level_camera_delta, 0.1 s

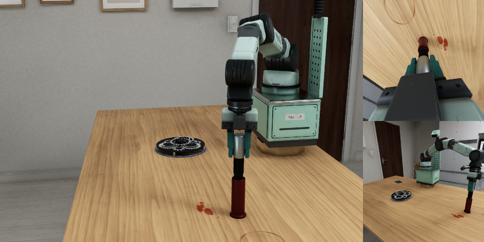R 153 401 1141, 0 100 0, -99 0 14, 34. Camera 594, 0 26 97, 100 2 0

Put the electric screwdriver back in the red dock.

R499504501500500500466
